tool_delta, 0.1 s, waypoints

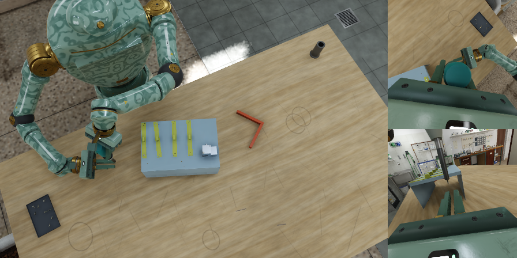R -332 1277 278, 100 0 2, 2 0 -100, 9. L -317 1084 276, -23 89 -39, -87 0 49, 34. Base. Camera 1384, 0 95 32, 100 0 0

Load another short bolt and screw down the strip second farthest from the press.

R528500459501478500505 L472478453499500501467 B501500500
